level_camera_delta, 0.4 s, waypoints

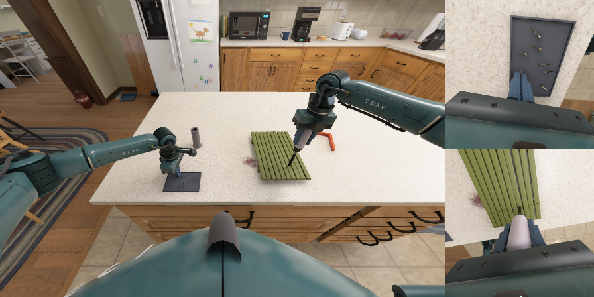R 292 367 408, -1 100 1, 100 1 1, 33. L -196 538 379, 0 100 0, -16 0 -99, 2. Base. Head 0 45. Camera 553, 0 71 71, 100 0 0

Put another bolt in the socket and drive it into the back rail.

R500501500500500500467 L500501500500500500498 E499500
